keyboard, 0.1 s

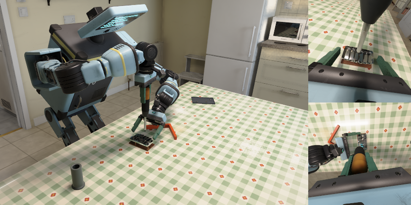R -26 435 999, 0 100 0, -44 0 -90, 34. L -30 615 1005, -47 50 -73, -84 0 54, 110. Base. Camera 1429, 1 41 91, 100 -3 0

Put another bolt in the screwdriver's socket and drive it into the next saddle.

R> a2 f2 s4 q4 x34 L> a1 f3 s2
